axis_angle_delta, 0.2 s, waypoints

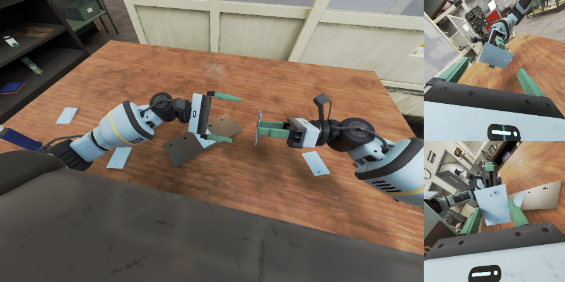R 468 -69 920, -1 99 -13, 83 -7 -56, 59. L 472 18 925, -1 -100 -1, -70 1 -71, 108. Base. Camera 198 15 1243, 51 12 -85, 22 -97 0

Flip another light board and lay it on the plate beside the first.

right position: 0.2 1.3 0.6; rotation: 0.59 0.81 -0.06 10.5; gripper: 5.6
left position: 0.0 -1.4 0.1; rotation: -0.96 0.23 -0.14 1.0
